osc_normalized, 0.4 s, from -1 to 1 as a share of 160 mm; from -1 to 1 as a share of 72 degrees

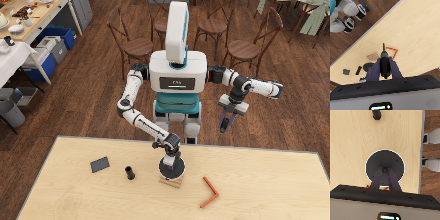R 529 -10 946, 0 0 -100, -96 28 0, 22. L 394 250 1146, 27 -16 -95, 50 87 -1, 30. Base. Camera 1013 21 2026, -63 -7 -77, -8 100 -3

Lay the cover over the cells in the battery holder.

[-0.004, 0.001, 0.176, 0.000, 0.000, 0.000, 0.65, 0.000, 0.000, 0.000, 0.000, 0.000, 0.000, 1.00, 0.000, 0.000, 0.000]
